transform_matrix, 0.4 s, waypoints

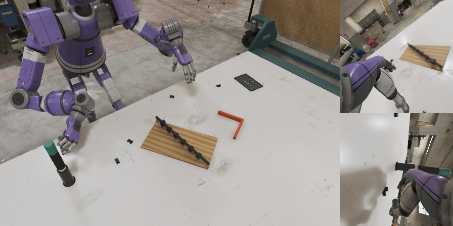R 443 -348 797, -15 -82 -55, 98 -20 3, 19, tips 17 23 107, 17 71 108, 6 44 74, -10 40 66. L 500 262 948, 0 0 -100, -100 0 0, 96, tips 15 12 123, 21 -106 124, 4 -106 125, -13 -107 122. Base. Camera 1214 -354 1596, -57 44 -69, 61 80 1
right matrix: 0.137 0.979 -0.150 0.443 0.530 -0.200 -0.824 -0.348 -0.837 0.034 -0.547 0.797; gripper: 0.019; thumb: 0.017 0.023 0.107; index: 0.017 0.071 0.108; middle: 0.006 0.044 0.074; ring: -0.010 0.040 0.066
left matrix: 0.001 -1.000 0.000 0.500 -1.000 -0.001 0.002 0.262 -0.002 0.000 -1.000 0.948; gripper: 0.096; thumb: 0.015 0.012 0.123; index: 0.021 -0.106 0.124; middle: 0.004 -0.106 0.125; ring: -0.013 -0.107 0.122
base: 0.000 0.000 0.000

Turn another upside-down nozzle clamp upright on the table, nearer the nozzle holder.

right matrix: 0.147 0.974 -0.172 0.444 0.529 -0.224 -0.818 -0.349 -0.836 0.029 -0.548 0.763
